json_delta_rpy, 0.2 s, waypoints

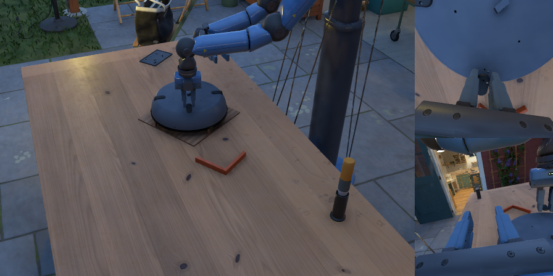R 401 -53 973, 1 100 0, 100 -1 0, 40. L 592 93 892, -1 0 -100, -95 31 1, 21. Base. Camera 1086 1561 1855, -29 -75 -59, -93 37 -1

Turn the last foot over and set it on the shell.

{"right": {"position": {"x": -0.8, "y": -0.1, "z": 0.4}, "rotation": {"roll": -0.1, "pitch": 0.0, "yaw": 0.0}}, "left": {"position": {"x": -3.7, "y": -9.3, "z": -6.0}, "rotation": {"roll": -0.4, "pitch": 0.1, "yaw": -0.2}, "grip": 0.12}, "base": {"forward": -0.3, "left": -0.4, "turn_left": 0.0}}
